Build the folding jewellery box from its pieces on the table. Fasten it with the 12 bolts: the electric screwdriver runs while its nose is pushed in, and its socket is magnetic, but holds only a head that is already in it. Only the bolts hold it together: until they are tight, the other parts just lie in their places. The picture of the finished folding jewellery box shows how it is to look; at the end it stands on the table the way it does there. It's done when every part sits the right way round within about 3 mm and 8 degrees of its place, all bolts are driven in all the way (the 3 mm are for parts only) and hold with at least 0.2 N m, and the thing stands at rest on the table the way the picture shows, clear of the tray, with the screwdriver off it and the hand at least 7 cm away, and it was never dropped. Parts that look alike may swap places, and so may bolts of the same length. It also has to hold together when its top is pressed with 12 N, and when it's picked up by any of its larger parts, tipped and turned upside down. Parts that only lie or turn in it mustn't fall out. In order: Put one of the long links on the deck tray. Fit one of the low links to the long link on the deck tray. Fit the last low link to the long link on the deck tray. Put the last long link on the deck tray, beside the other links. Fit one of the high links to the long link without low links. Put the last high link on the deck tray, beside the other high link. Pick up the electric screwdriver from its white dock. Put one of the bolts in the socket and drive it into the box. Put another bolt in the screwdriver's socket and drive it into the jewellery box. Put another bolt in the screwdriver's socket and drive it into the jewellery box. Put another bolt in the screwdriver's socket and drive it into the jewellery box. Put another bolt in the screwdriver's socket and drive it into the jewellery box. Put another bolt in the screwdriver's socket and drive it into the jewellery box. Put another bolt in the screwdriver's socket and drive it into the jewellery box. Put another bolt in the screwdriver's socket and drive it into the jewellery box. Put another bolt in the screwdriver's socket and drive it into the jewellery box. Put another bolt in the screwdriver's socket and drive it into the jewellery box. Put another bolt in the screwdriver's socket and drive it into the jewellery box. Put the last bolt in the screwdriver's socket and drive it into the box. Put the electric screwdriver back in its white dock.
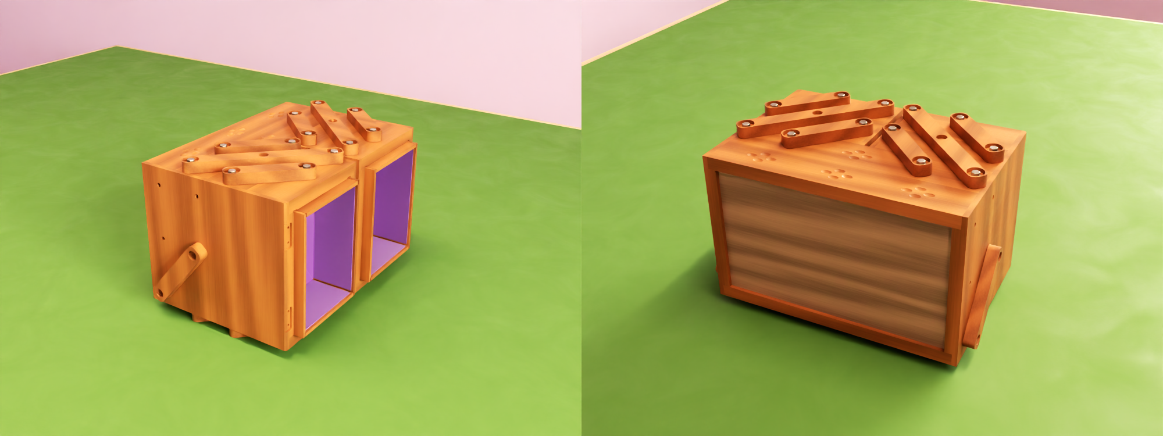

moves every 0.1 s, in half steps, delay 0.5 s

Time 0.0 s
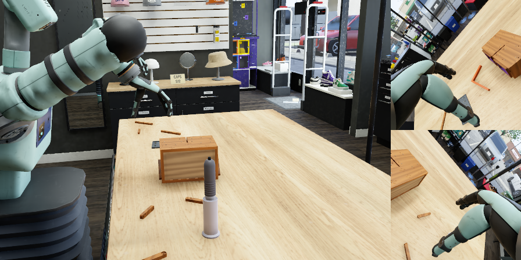C516 R466562517500600500599500516081t513490603i518589604m503589605e463506442 L439546620500600501401500485081t513510603i518411604m503411605e357542635

R499498498 L499496498
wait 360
E501500
E514495
E542486
E573476
E594470
E594470
E573476
hold
hold
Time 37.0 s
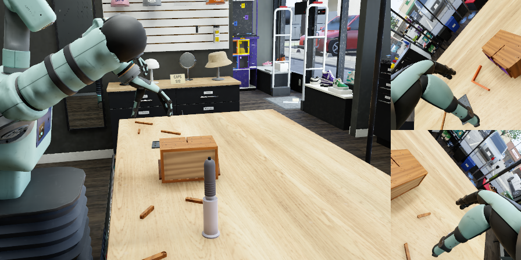C516 R466562517500600500599500516081t513490603i518589604m503589605e463506442 L439546620500600501401500485081t513510603i518411604m503411605e357542635

hold
hold
hold
hold
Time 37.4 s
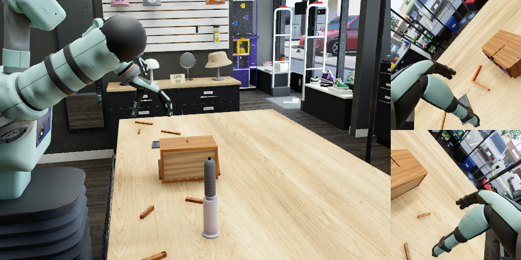C516 R466562517500600500599500516081t513490603i518589604m503589605e463506442 L439546620500600501401500485081t513510603i518411604m503411605e357542635

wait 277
B500501500
B500508500
B500519500
B500531500
B500542500
B500551500
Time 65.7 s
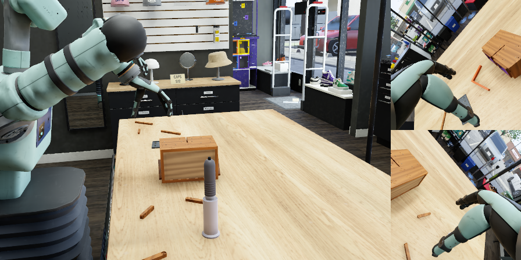C516 R466562517500600500599500516081t513490603i518589604m503589605e463506442 L439546620500600501401500485081t513510603i518411604m503411605e357542635

B500558500
R497496500 B500561500
B500562500
L497496494 B500560500
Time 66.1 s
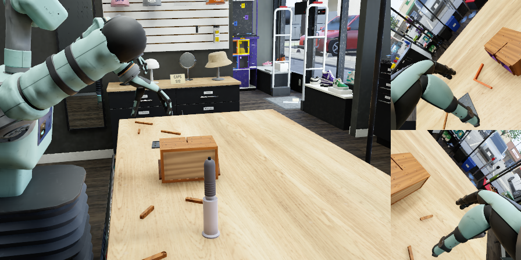C516 R465562526500600500599500516081t513490603i518589604m503589605e461506455 L437545628500600502401500485081t513510603i518411604m503411605e355543648

B500555500
B500548501
B500539501
B500527500
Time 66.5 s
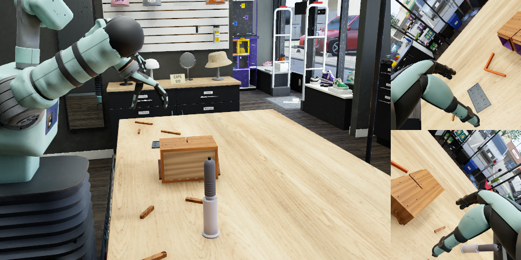C516 R460562553500600500599500516081t513490603i518589604m503589605e457506481 L433546656500600501401500485081t513510603i518411604m503411605e351542674

B500514500
hold
hold
hold
